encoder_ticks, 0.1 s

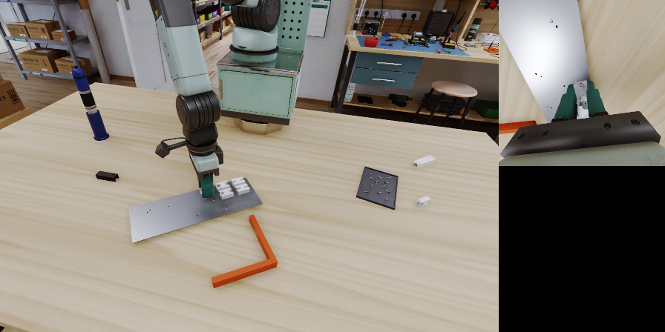R joints 22 59 23 111 -60 23 -78, 432 -51 782, 0 0 -100, -80 -60 0, 22. Camera 897 160 1247, -77 -16 -61, -23 97 3
2295,2725,2315,3311,1360,2309,1161,22

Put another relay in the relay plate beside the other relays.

2295,2725,2315,3311,1360,2309,1161,36
